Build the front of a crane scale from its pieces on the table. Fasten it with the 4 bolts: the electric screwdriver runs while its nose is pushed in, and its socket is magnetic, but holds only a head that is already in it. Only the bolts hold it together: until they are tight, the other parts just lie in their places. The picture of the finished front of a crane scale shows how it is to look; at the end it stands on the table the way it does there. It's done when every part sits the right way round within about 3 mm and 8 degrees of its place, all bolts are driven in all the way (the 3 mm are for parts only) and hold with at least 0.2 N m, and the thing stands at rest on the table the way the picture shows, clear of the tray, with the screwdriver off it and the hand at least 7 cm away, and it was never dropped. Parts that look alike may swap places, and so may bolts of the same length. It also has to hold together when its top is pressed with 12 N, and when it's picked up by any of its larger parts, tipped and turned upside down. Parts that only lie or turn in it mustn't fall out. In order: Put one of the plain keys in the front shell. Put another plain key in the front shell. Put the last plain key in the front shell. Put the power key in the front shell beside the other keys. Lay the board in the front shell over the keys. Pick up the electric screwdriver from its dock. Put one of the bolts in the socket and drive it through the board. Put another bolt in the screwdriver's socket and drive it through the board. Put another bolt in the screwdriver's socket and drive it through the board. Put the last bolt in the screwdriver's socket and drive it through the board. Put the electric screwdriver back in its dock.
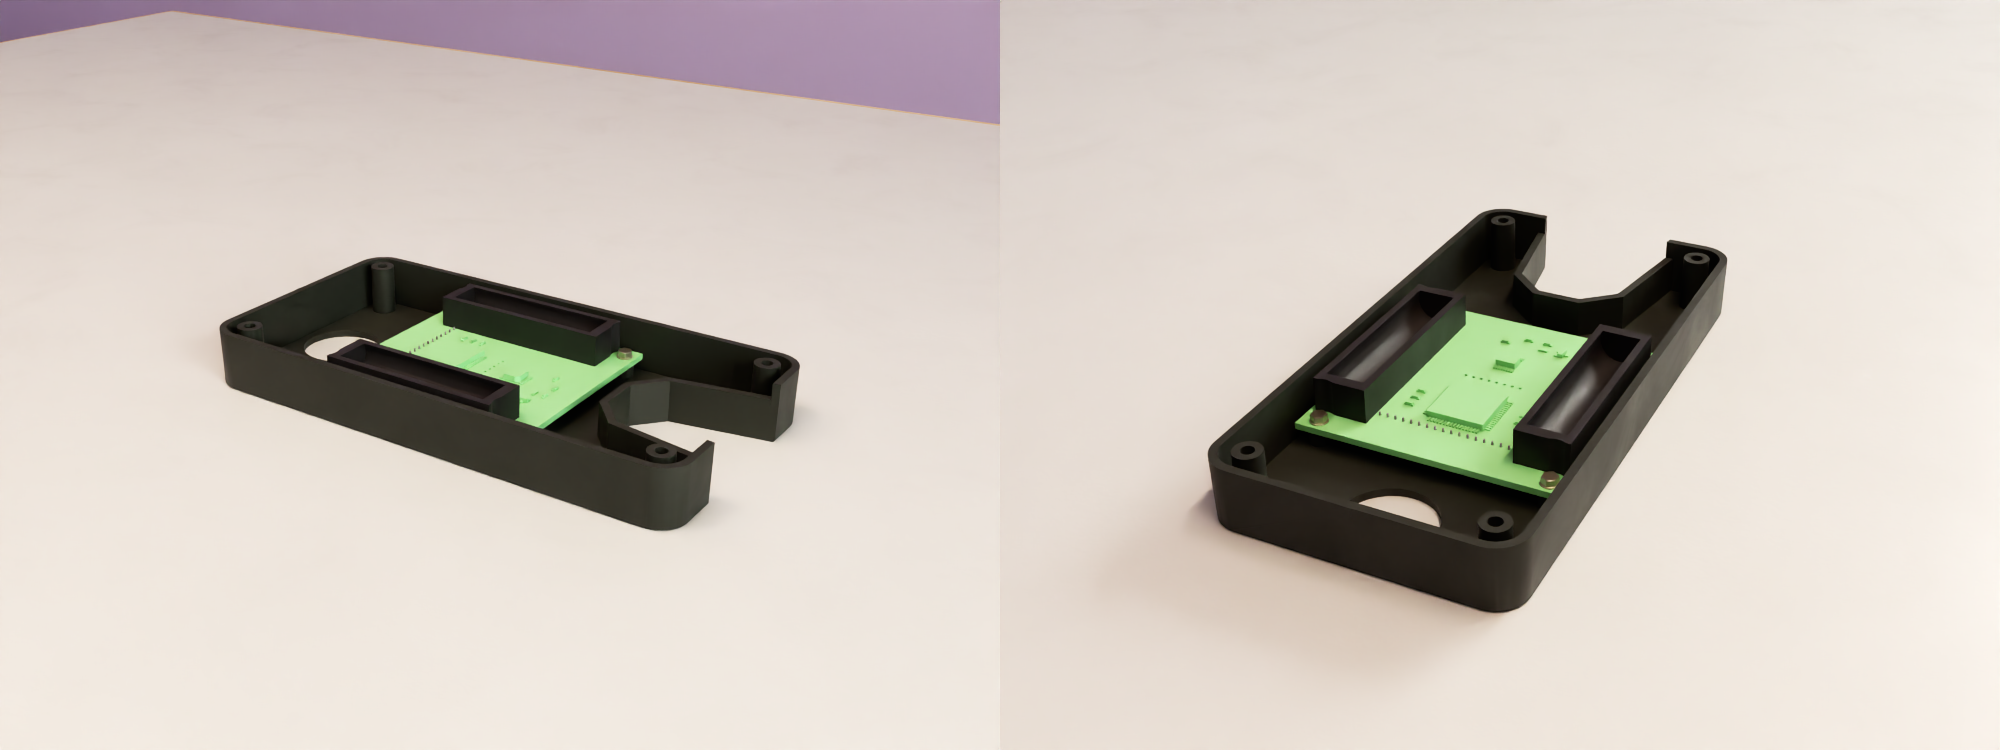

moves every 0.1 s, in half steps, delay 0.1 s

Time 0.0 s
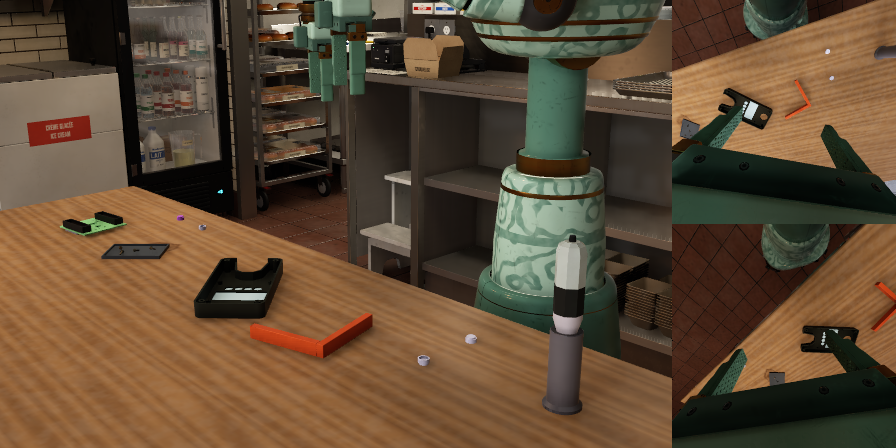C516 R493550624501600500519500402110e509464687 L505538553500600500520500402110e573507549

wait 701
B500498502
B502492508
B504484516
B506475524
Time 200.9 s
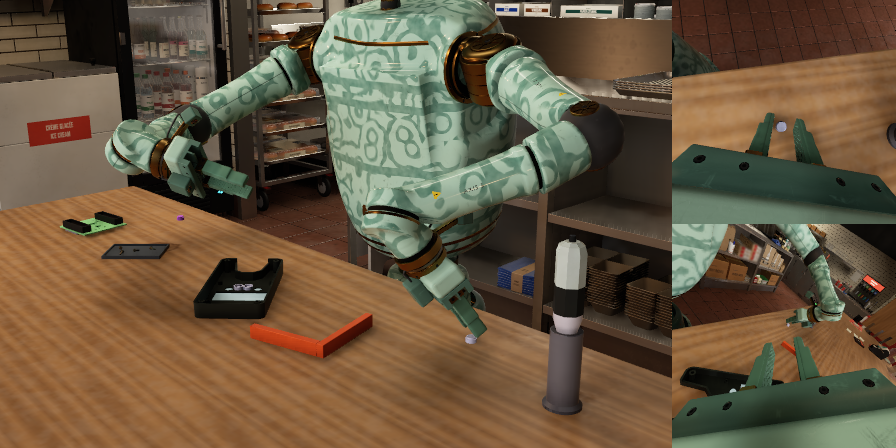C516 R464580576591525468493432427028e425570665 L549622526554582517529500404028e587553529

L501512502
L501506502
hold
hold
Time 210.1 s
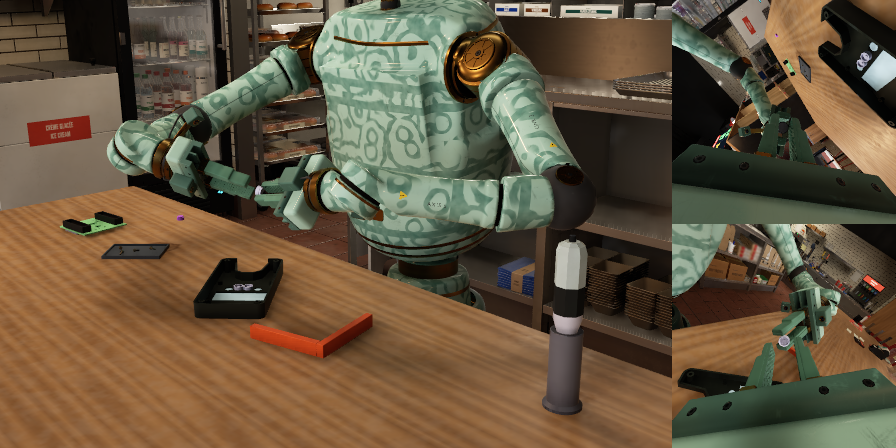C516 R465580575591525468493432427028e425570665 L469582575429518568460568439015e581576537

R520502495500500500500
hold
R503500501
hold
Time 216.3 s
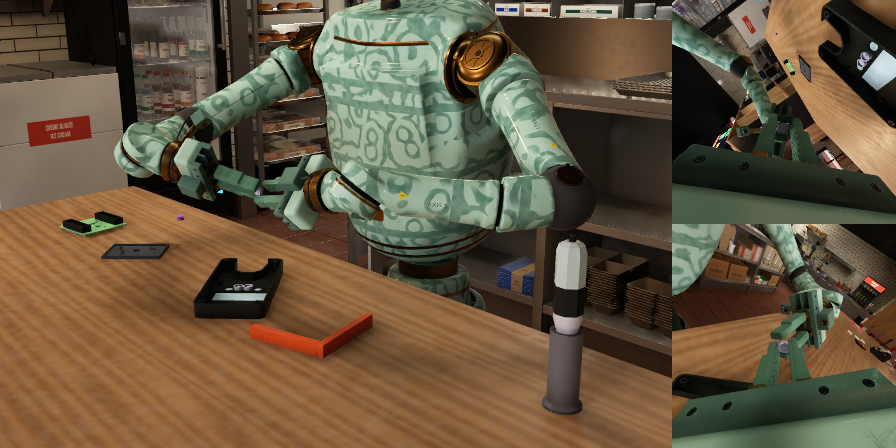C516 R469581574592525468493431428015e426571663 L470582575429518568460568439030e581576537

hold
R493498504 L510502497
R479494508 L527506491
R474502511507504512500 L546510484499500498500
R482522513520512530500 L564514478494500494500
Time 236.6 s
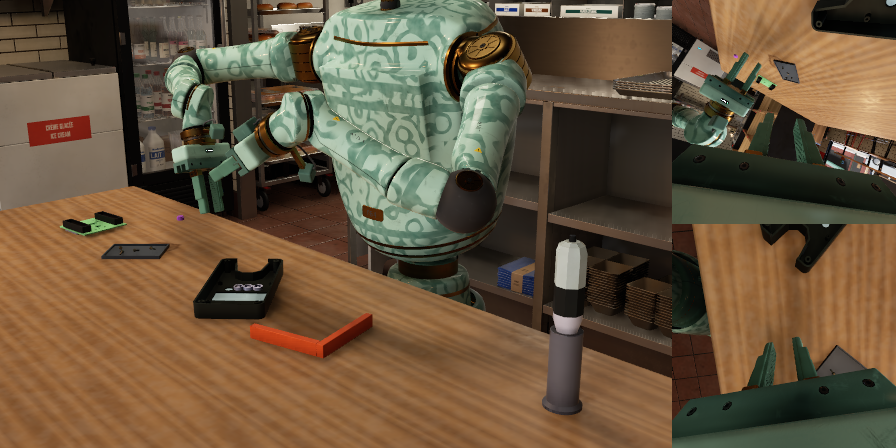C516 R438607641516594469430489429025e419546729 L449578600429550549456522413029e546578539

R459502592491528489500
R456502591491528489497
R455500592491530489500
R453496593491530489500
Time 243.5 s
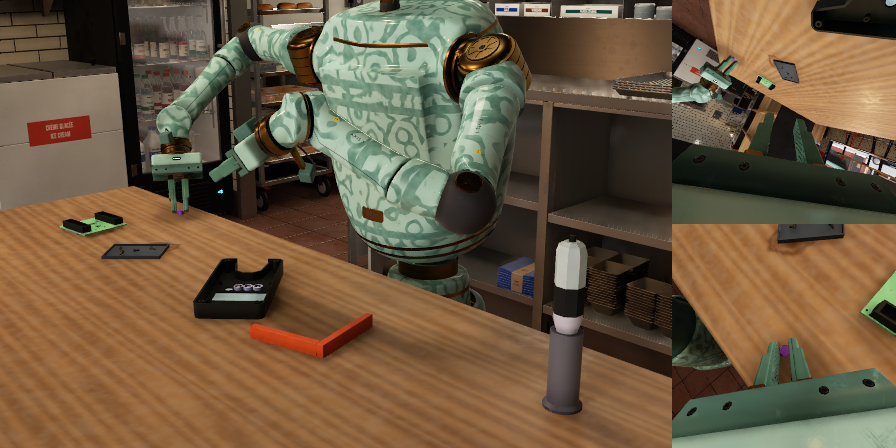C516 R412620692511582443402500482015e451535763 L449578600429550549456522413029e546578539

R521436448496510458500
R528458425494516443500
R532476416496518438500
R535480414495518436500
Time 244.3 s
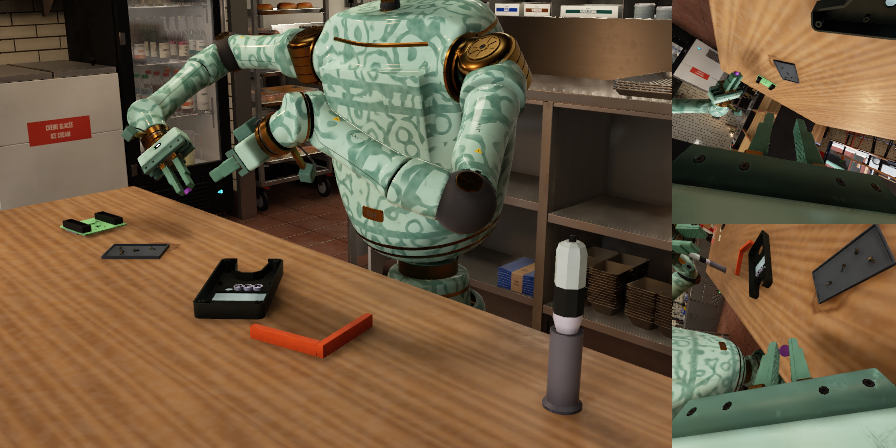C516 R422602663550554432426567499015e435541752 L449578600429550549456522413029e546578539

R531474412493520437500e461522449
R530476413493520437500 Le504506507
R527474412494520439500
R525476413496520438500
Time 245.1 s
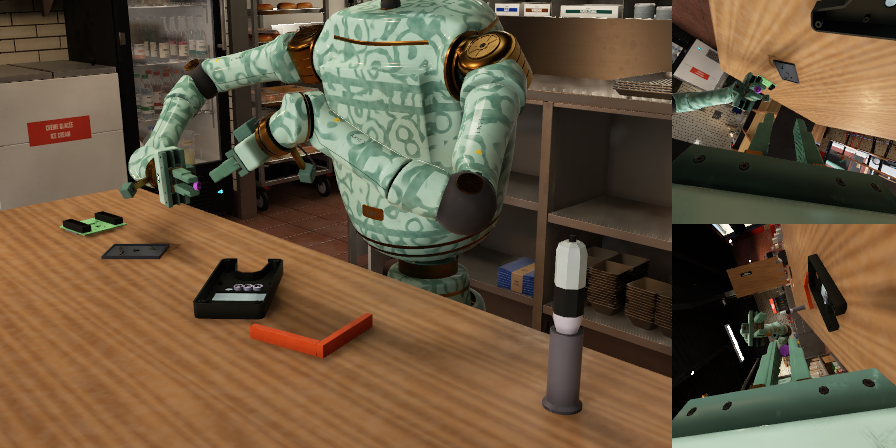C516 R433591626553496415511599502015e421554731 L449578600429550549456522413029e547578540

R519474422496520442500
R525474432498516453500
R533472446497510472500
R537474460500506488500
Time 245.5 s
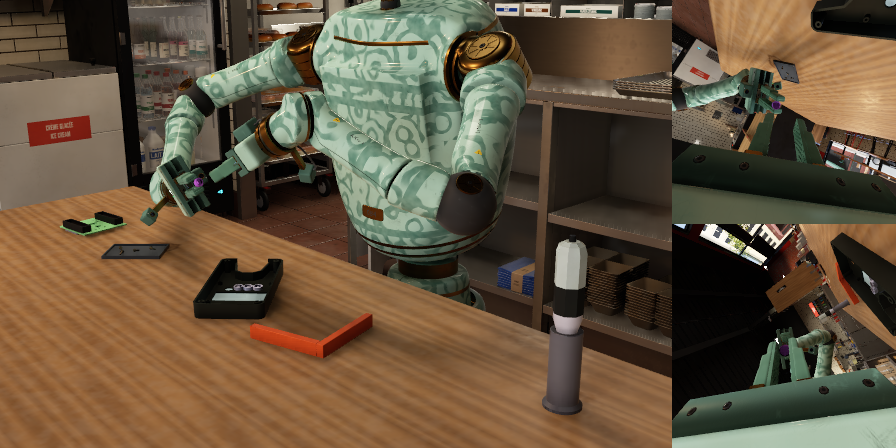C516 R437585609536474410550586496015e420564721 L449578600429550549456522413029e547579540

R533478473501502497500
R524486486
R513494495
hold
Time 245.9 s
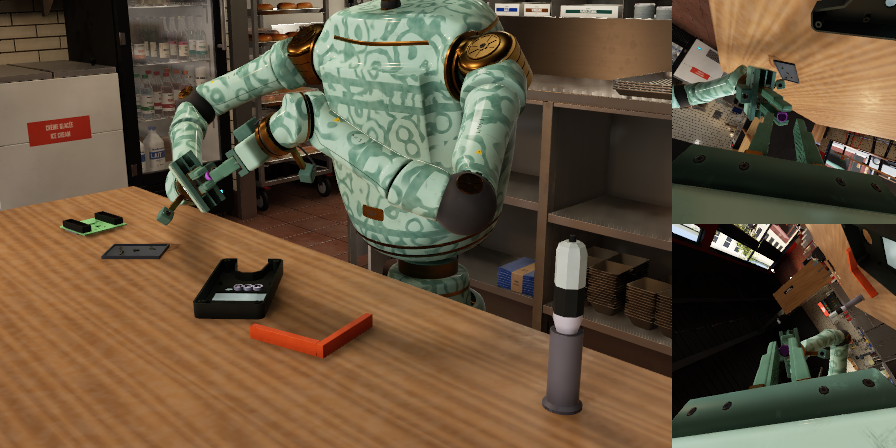C516 R443581603533472410555583494015e420567718 L449578600429550549456522413029e547579540

hold
hold
hold
hold
R500498500
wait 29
L495500508
L486504515501500497500
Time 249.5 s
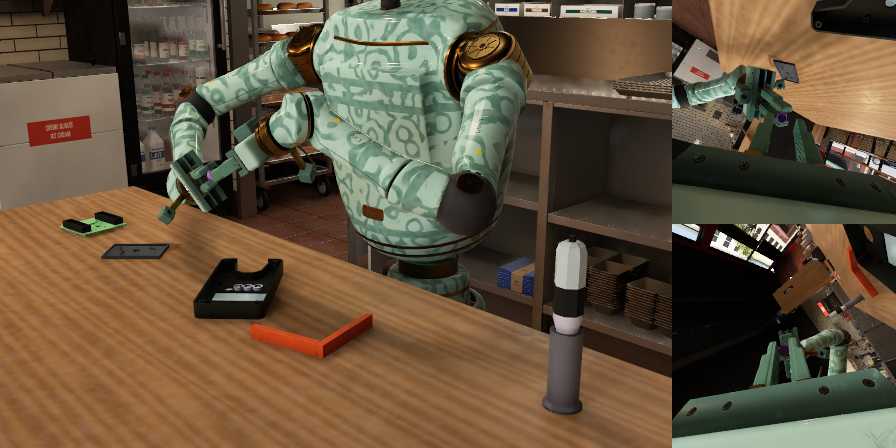C516 R443581602533472410555583494015e420567718 L449578600429550549456522413029e547579540

L481508518500500496500
L481510516
L489508509
hold
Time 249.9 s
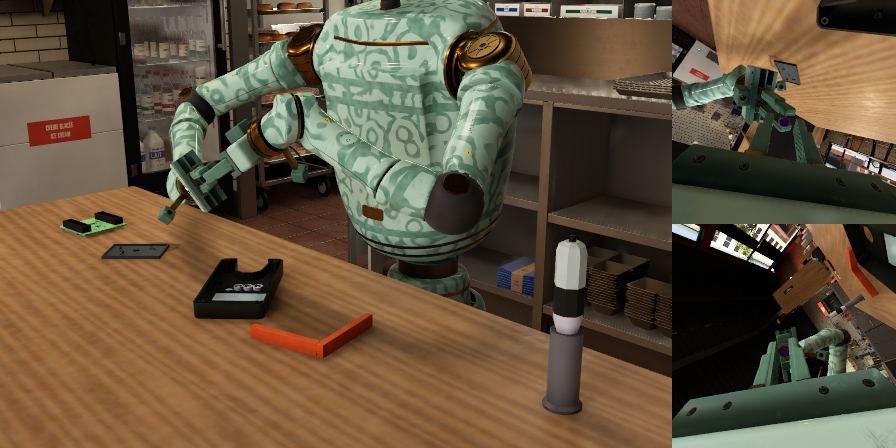C516 R443581602533472410555583494015e420567718 L445580603430552549456523413029e542579542

hold
hold
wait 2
L501500502500500500471
hold
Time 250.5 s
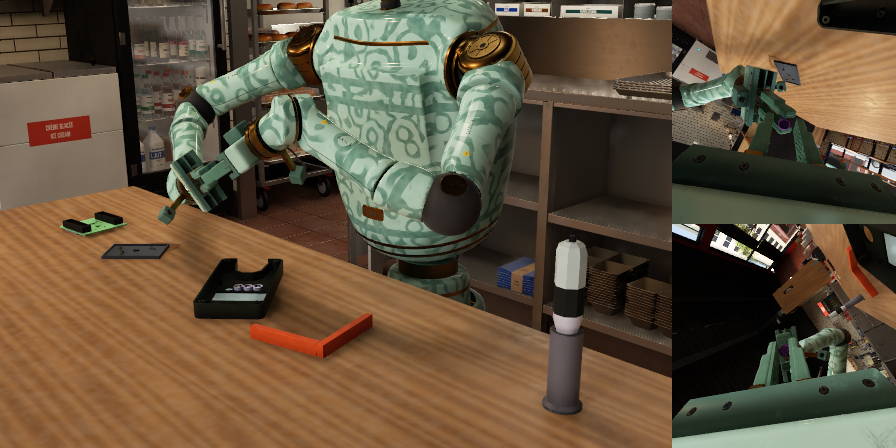C516 R443581602533472410555583494015e420567718 L445581604430551549456523413029e541579543

hold
hold
hold
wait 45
R500500500500500500515
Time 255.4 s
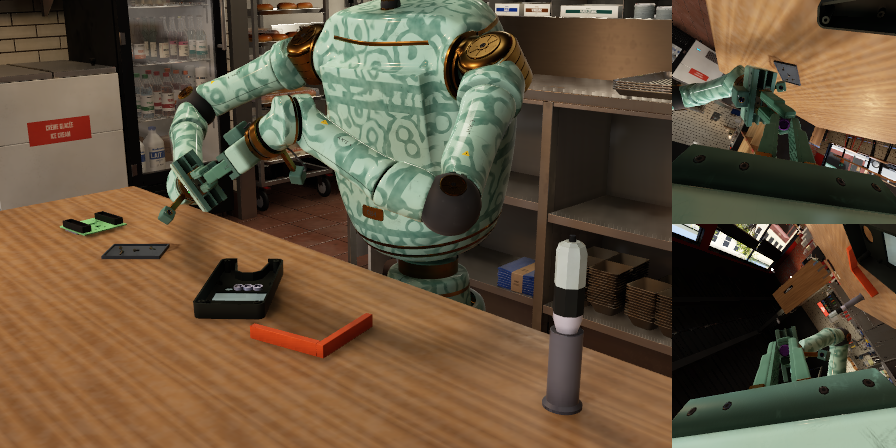C516 R443581602533472410555583494015e420567718 L445581604430552549456523413015e541579543

hold
L502498499
R494504506 L509492492
R481514516 L521484485
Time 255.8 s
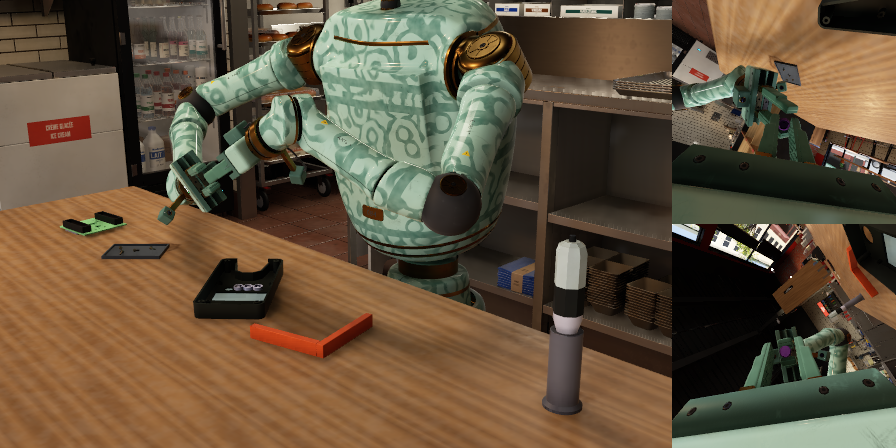C516 R443581602533472410555583494030e420567718 L445581604430551549456523413015e542579543

R466526529503500501500e498486513 L523500477492498486500
R452534540506500503500 L517528466483492468500
R440530552518502508500 L510550462477488453500
R435520564532500511500 L507562461473486446500
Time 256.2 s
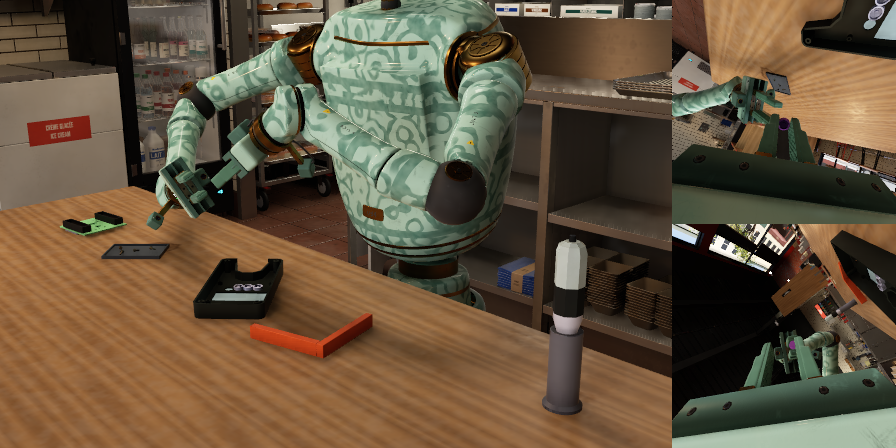C516 R435587609533476409554584497030e420564721 L449583598437565542463523410015e542574539

R432514570541500515500 L506564464469486444500
R427514573544500516500 L508566463469486444500
R424512573545500517500 L507566461469486444500
R422510572545500517500 L509564460469484444500
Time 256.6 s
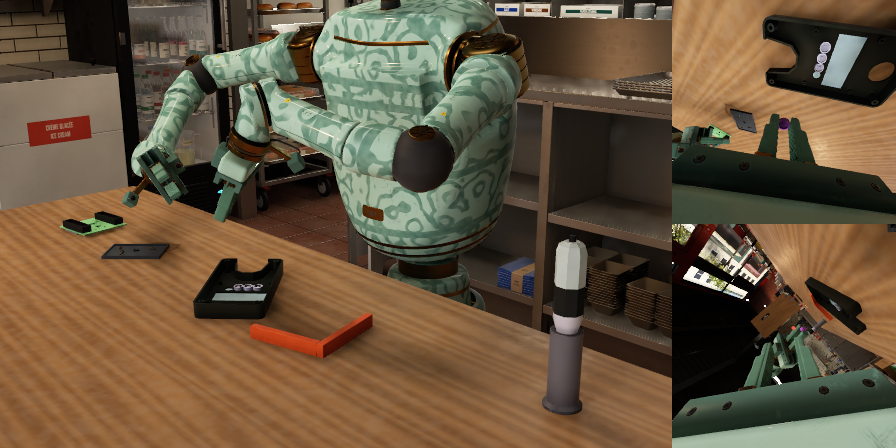C516 R422590622534503406546587519030e422551733 L450596591461589523478516404015e530562539

R422508572545500517500 L507564465473486451500
R428508571545498517500 L507568473479490461500
R429508572547498516500 L504568484486494476500
R426510576547500516500 L504562495494498490500
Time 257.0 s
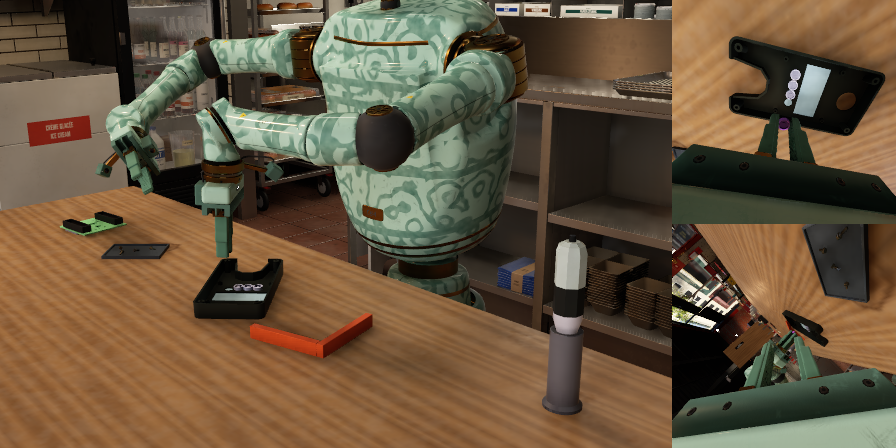C516 R404592639531541414534580550030e425542740 L451612583497600502492502400015e517555546

R424510580547500516500e500478500 L503552501
R422510581545500517500 L503538501
R421508582545498517500 L503522501e504522502
R419510583547498516500e485482479
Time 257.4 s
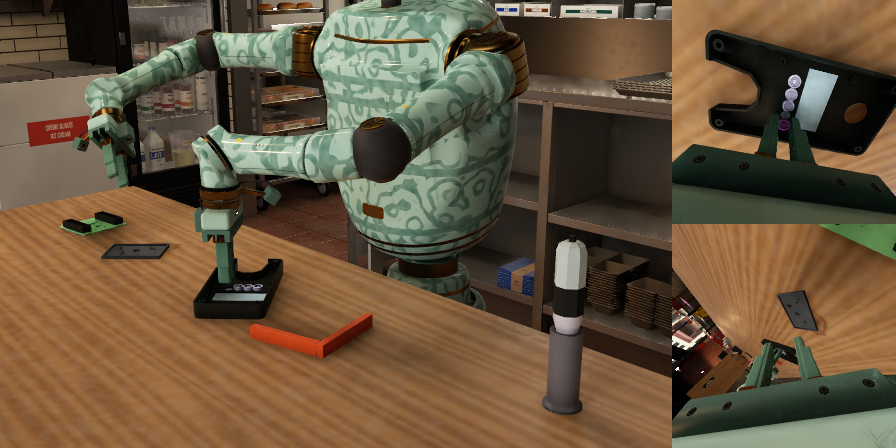C516 R387595657523570432526563574030e426538741 L452623582500600500492500400015e516560550

R421506579546500515500
R433500575541500515500
R449502558535498512500 L501500502
R461502537525498511500
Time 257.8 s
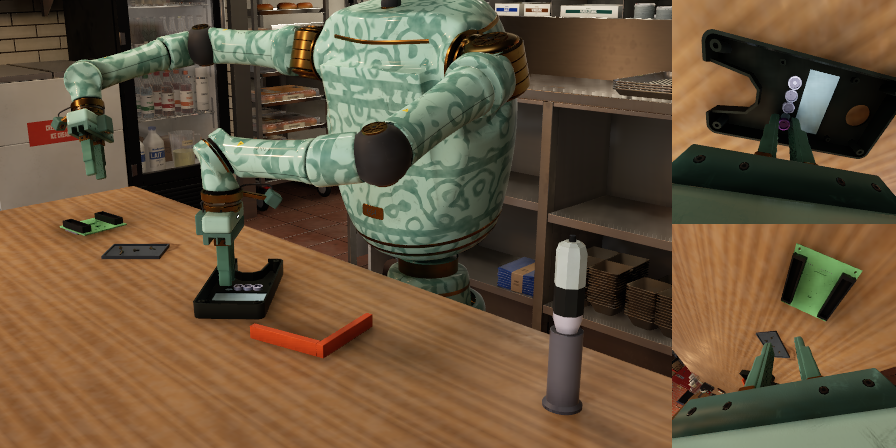C516 R372596673515589457521540589030e423534737 L452623582500600500492500400015e517562550

R476500519516498507500
hold
hold
hold
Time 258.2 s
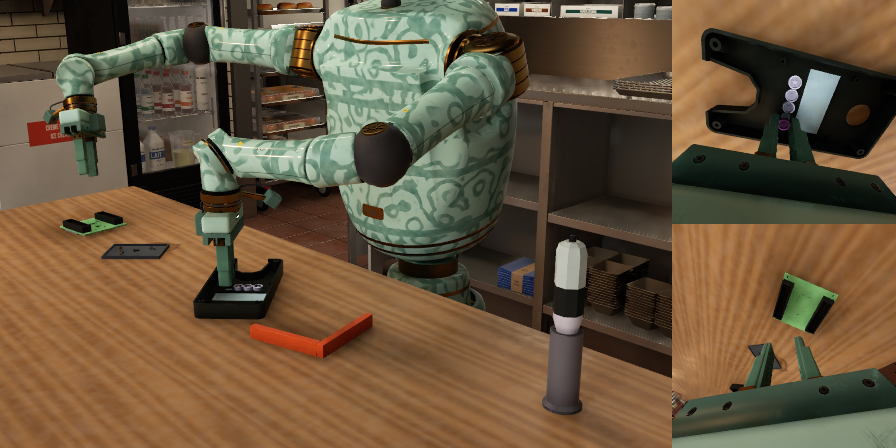C516 R368596677512593466519532593030e421533734 L452623582500600500492500400015e517562550

hold
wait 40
L503502501504500500500
L504504500512500500500
L503506498518500499500
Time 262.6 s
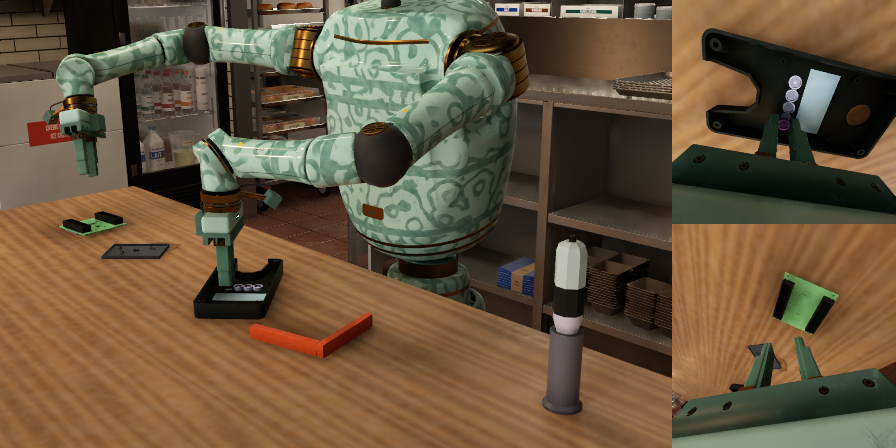C516 R368596677512593466518532593030e421533734 L452623582500600501492501400015e517562550

L503506498518498499500
L503504501513498499500
L504502500
hold
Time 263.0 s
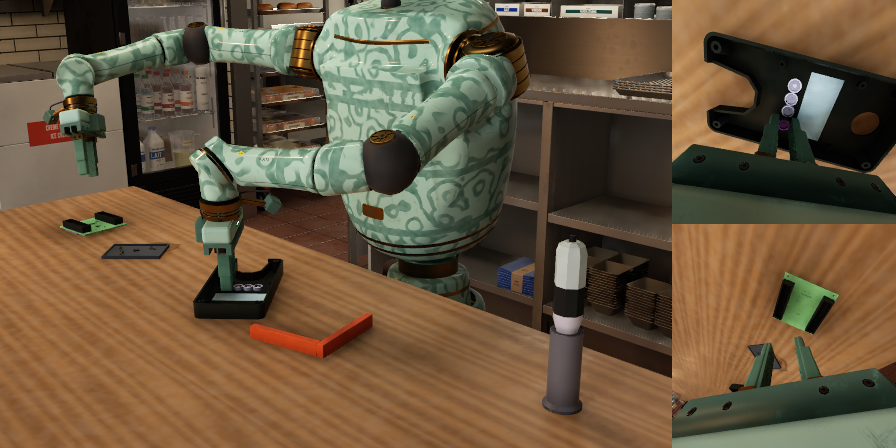C516 R368596677512593466518532593030e421533734 L452625582500599512493512401015e520565548

L504500500
hold
L503502501
hold
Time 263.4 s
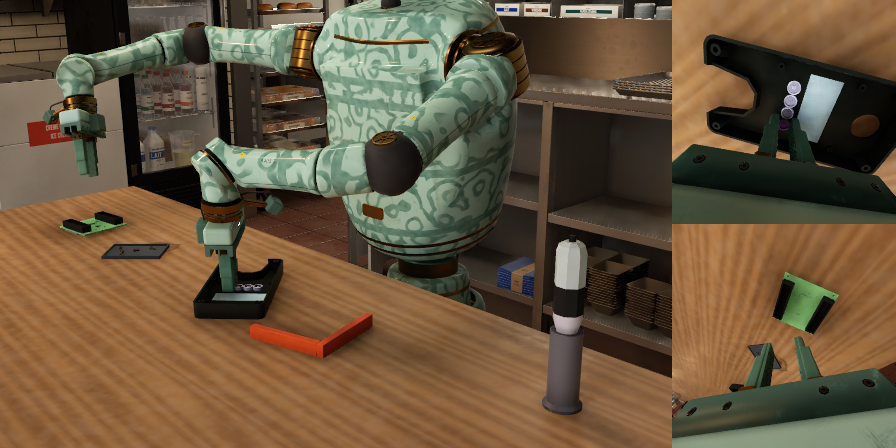C516 R368596677512593466518532593030e421533734 L453625582500599513493513401015e520565548

L502502499
hold
L501504497497500499500
L501502497493500500500
L501502497488502500500
L500502500485502502500
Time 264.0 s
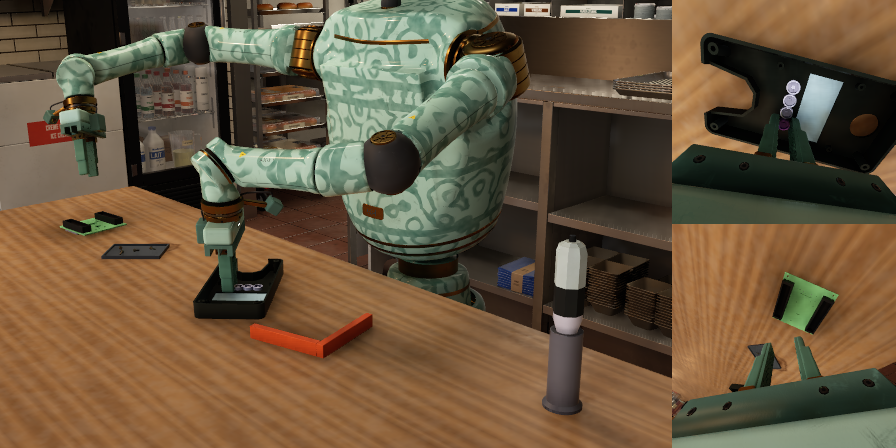C516 R368596677512593466518532593030e421533734 L453625582500599512493512401015e520565548

L500502500483500503500
L498502501487500501500
hold
hold
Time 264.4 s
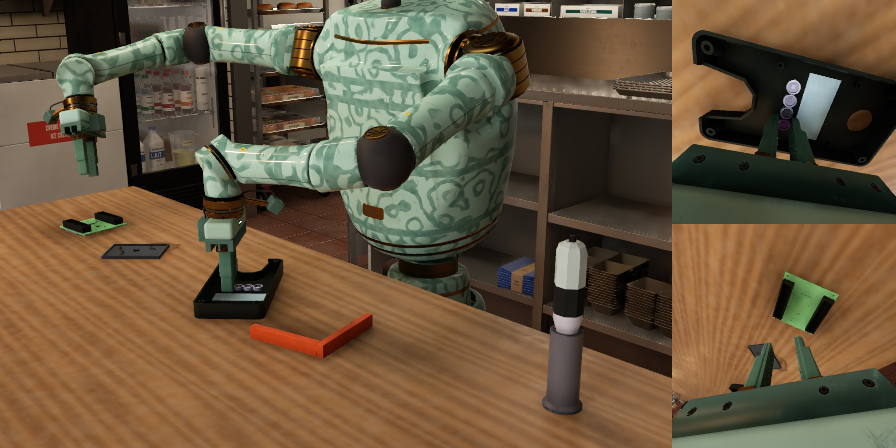C516 R368596677512593466518532593030e421533734 L453626582500600500492500400015e518563549

hold
hold
hold
hold
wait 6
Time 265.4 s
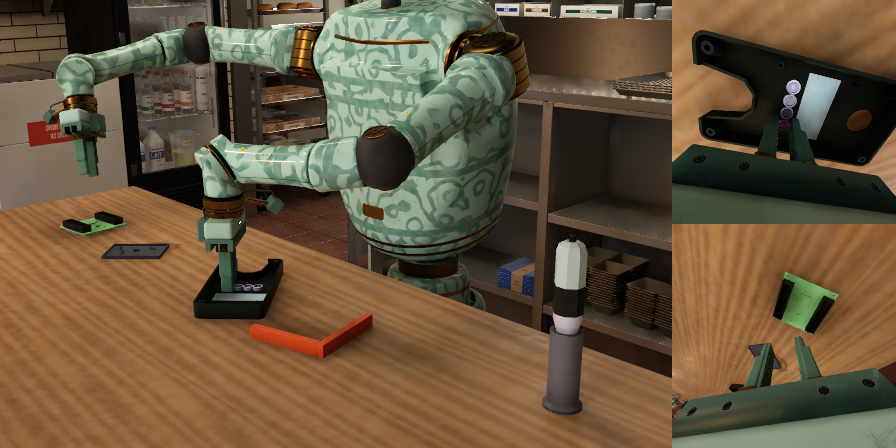C516 R368596677512593466518532593030e421533734 L453626582500600500492500400015e517563550

hold
hold
hold
hold
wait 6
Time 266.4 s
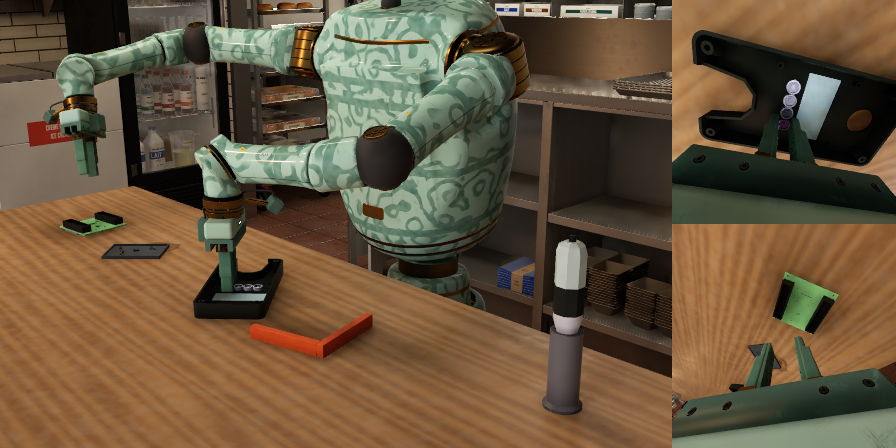C516 R368596677512593466518532593030e421533734 L453626582500600500492500400015e517563550

hold
hold
hold
hold
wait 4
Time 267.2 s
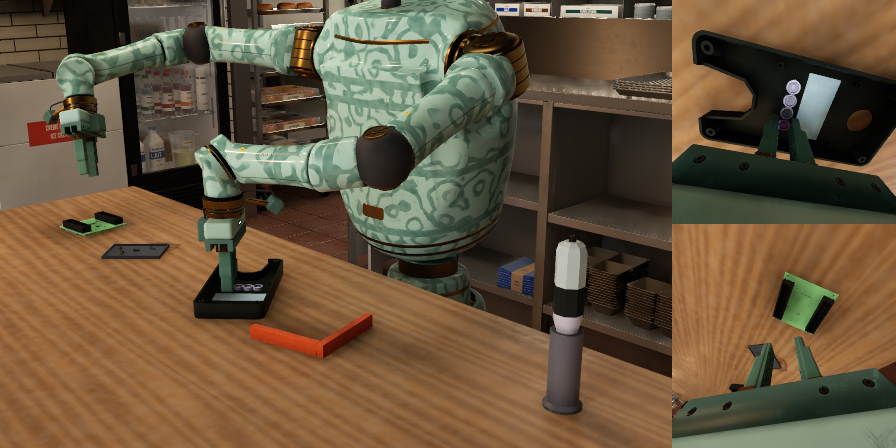C516 R368596677512593466518532593030e421533734 L453626582500600500492500400015e517563550

hold
hold
hold
hold
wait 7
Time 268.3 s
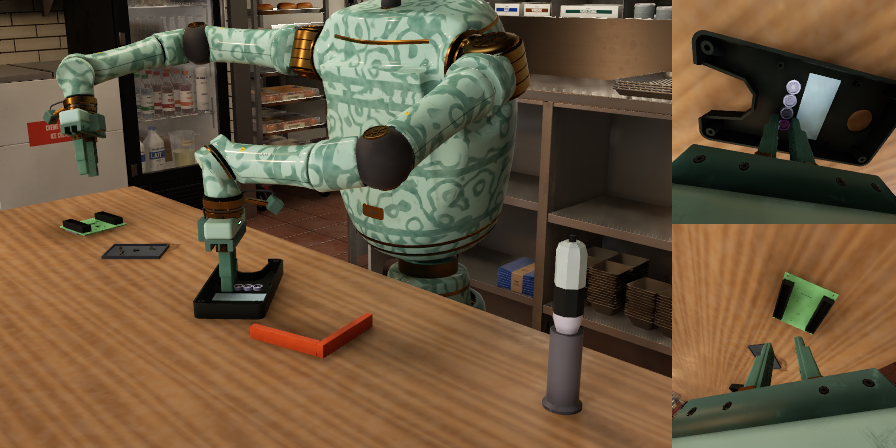C516 R368596677512593466518532593030e421533734 L453626582500600500492500400015e517563550

hold
hold
hold
hold
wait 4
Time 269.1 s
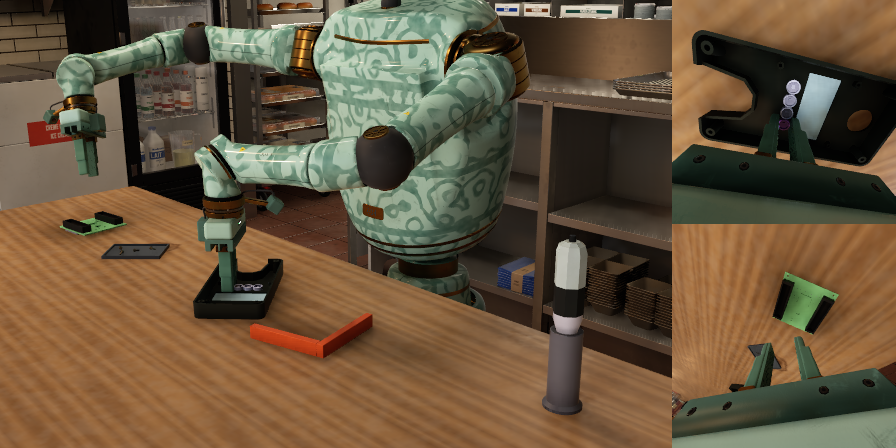C516 R368596677512593466518532593030e421533734 L453626582500600500492500400015e517563550

hold
hold
hold
hold
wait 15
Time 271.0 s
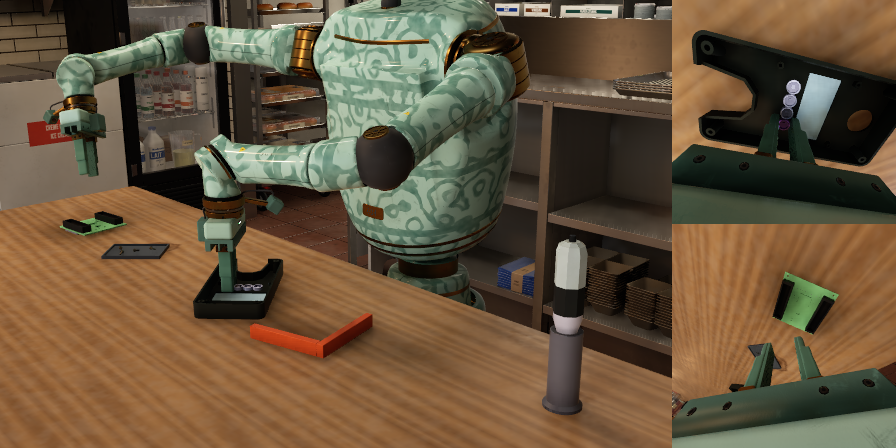C516 R368596677512593466518532593030e421533734 L453626582500600500492500400015e517563550

hold
hold
hold
hold
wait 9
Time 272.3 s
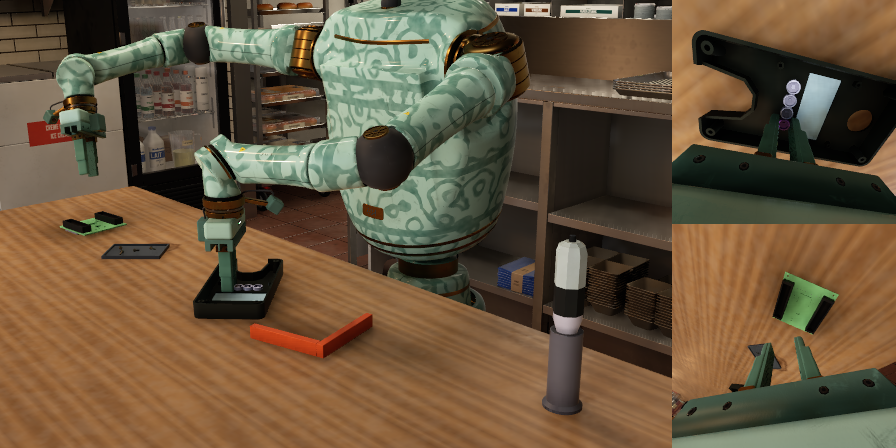C516 R368596677512593466518532593030e421533734 L453626582500600500492500400015e517563550

hold
hold
L500500500499500503514
L500500500499500503507
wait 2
R501500502500500500507
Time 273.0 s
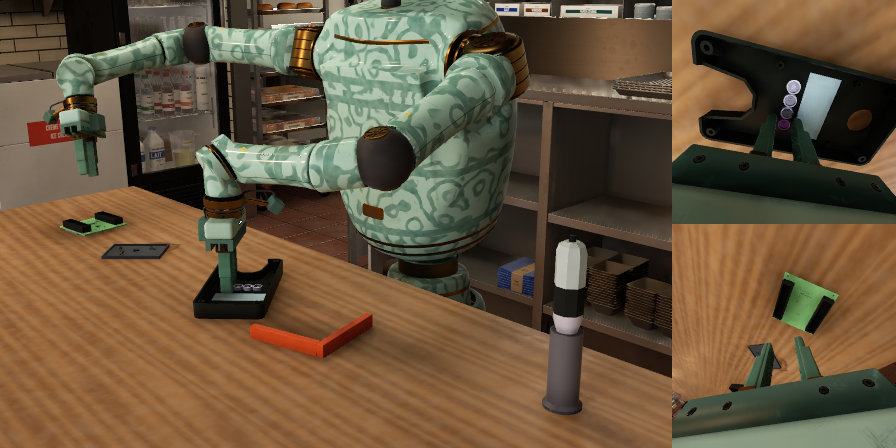C516 R368596677512593466518532593030e421533734 L452626582499600500492500400022e518563549

R502502499501492502500 L501488502
R502506499506480506521 L501472502
R500510500509466511500 L500452500
R499514503511454514519 L502440499501500497500
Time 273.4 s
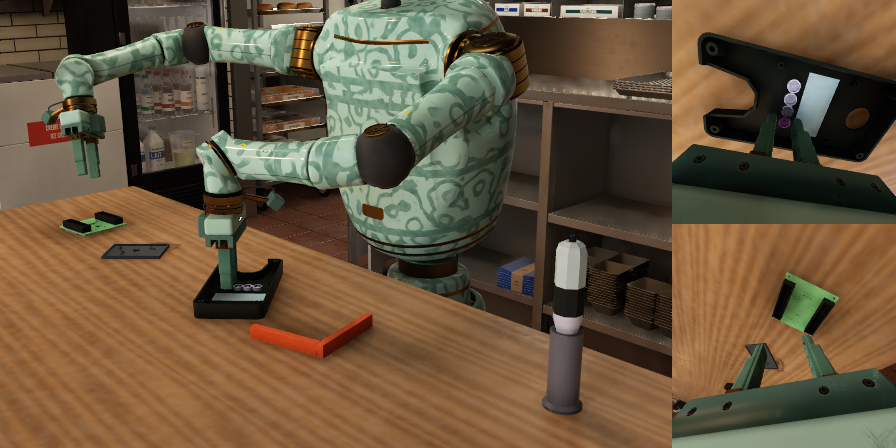C516 R368597677512594468511530595053e421533733 L452623582499600500492500400022e517562549

R498518504515446517500e487488475 L515434486
R498520504517442518518 L535436472500500500500
R497520502516440519500 L557456455
R499524503515440517517 L571480444
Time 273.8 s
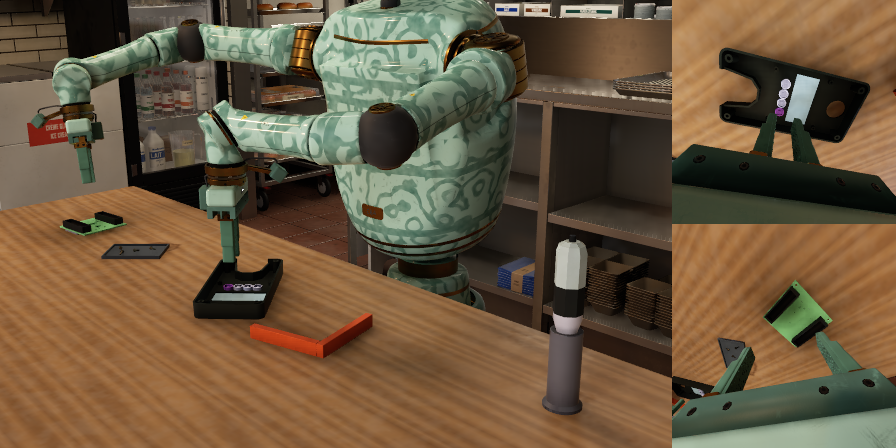C516 R367601677511598482472520594090e418531728 L456610579499600500492500400022e520553544

R498530504515440517500 L579494437
R496536505515444517503 L580496434
R498548504510462513500 L580494434e588500460
R499558503506480506500 L578490435
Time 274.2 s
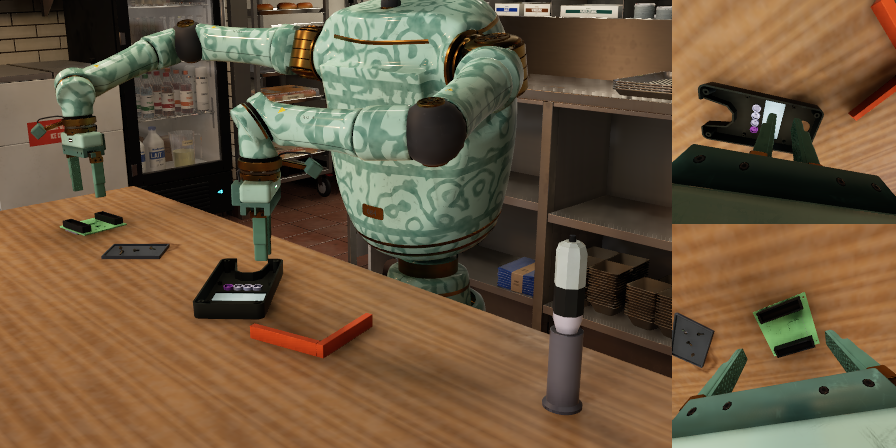C516 R367607678504600495436506577110e417531725 L469607568498600500492500400022e537551533

R500554500502492503500 L577492434
R501540497 L577494434
R503522501 L579498433
R501508502500500500500 L576496432
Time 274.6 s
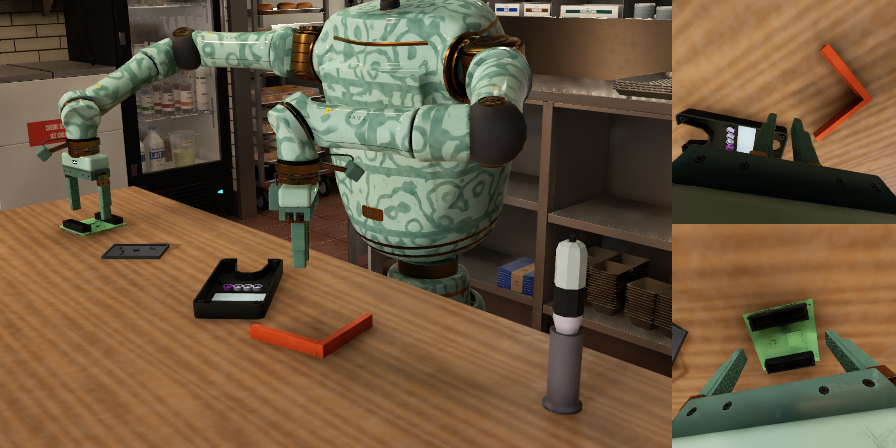C516 R367618678500600499426500567110e416535723 L485605554499600500492500400022e556550527

L575496435
L574496440
L570496445
L563494449
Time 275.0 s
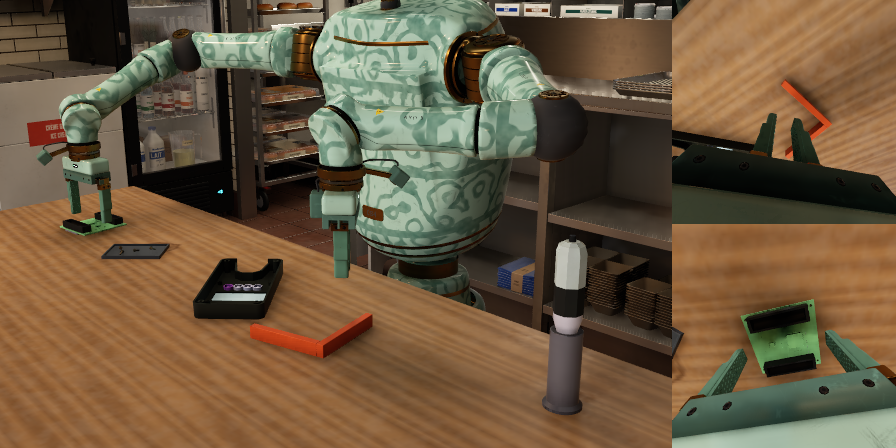C516 R367620678500600499426500567110e416536723 L503604539499600500492500400022e575548526

L550494459
L536494470
L519498484
hold
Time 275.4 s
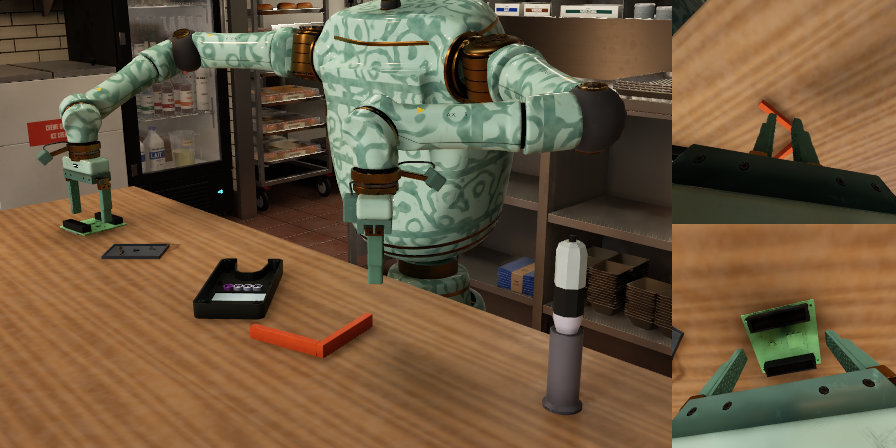C516 R367620678500600499426500567110e416536723 L514603530499600500492500400022e587546528

hold
hold
hold
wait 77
R503504501
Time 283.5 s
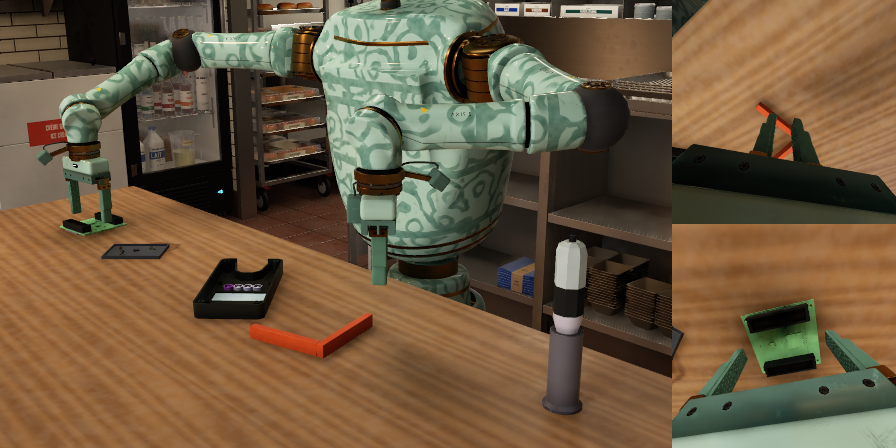C516 R367620678500600499426500567110e416536723 L515603529499600500492500400022e588546528

R504516500
R505524501500502500500
R501526502
R500518500
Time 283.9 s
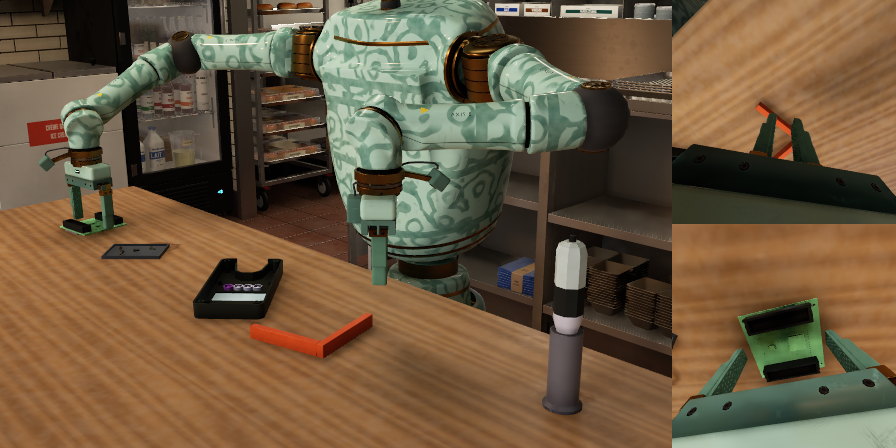C516 R367624678500600499426500568110e416537722 L515603529499600500492500400022e588546528

R499510498
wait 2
R501498502
hold
R501498502500500500460
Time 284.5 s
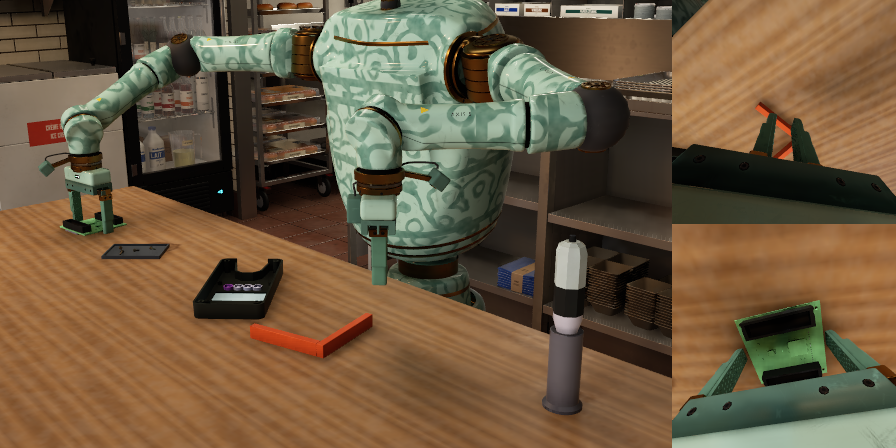C516 R367626678500600499426500568110e415538721 L515603529499600500492500400022e588546528

R500498500500500500460
R500500500500500500460
R500500500500500500490
R503500501500500500490
R503500501500500500490
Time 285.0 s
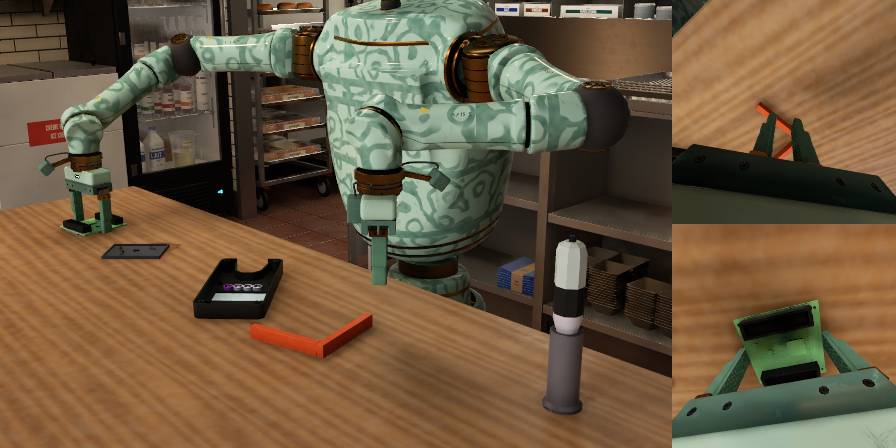C516 R367626678500600499426500568099e415538721 L515603529499600500492500400022e588546528

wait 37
R501494502
R502478503
R501456502
R499428498498498501500 L503498501
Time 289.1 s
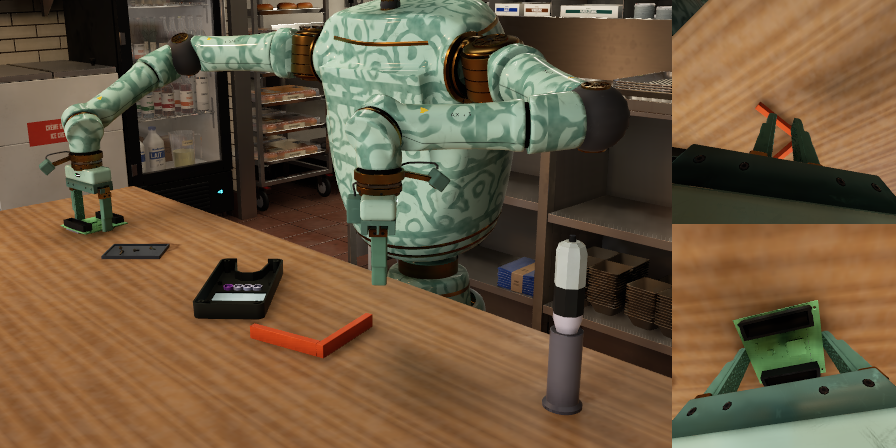C516 R367624679500600500426500568099e416538722 L515603529499600500492500400022e588546528

R506414490500492500500
R527420470500482500500
R545442450502470499500
R560472437502460499500
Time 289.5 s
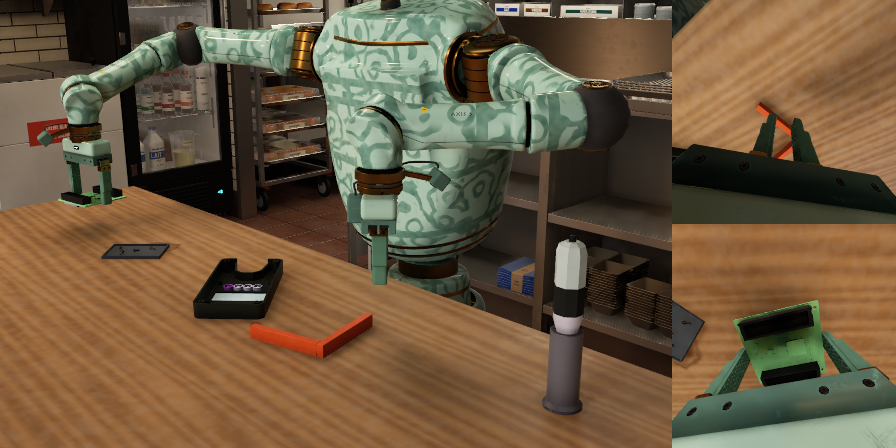C516 R369609676499600499422500563099e417532726 L515603529499600500492500400022e588546528

R568492427500454500500
R569502424499452498500
R570504422499452498500
R571502423499452498500e487486454
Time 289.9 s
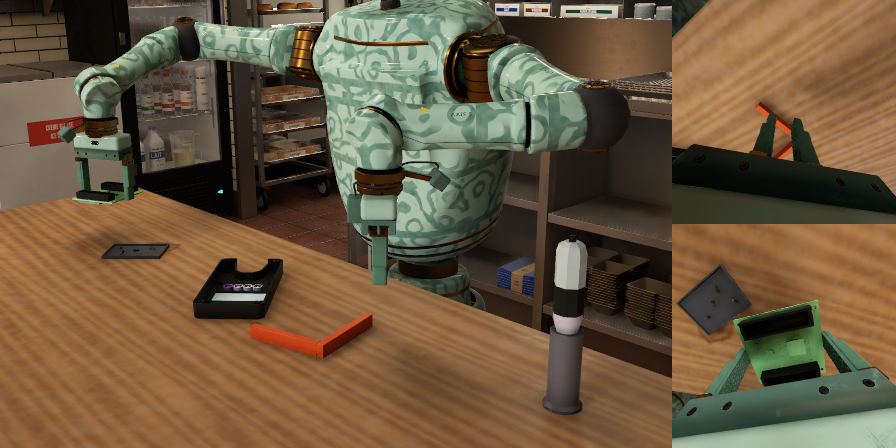C516 R383605661500600500406500535099e416530722 L515603529499600500492500400022e588546528

R574500424499452498500
R572498425500454500500
R571498423500454500500
R568498423499452498500
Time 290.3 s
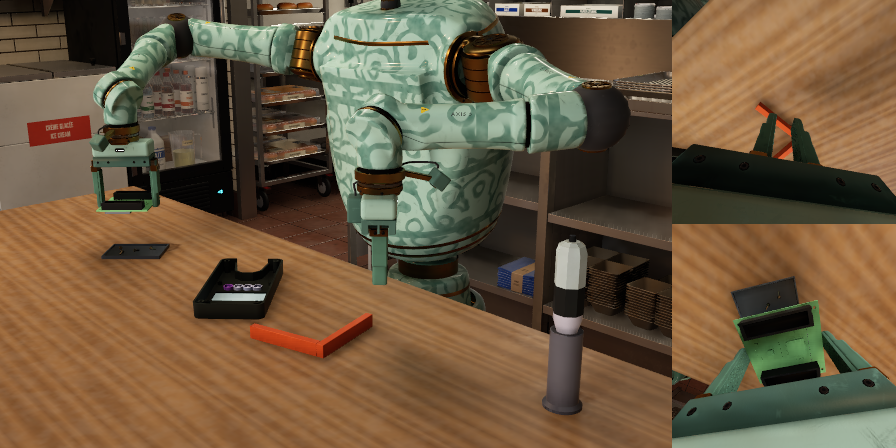C516 R398606645500600500400500500099e413527711 L515603529499600500492500400022e588546528

R567500421499452498500
R570500422497454499500
R571500423498454501500
R571500423500452500500
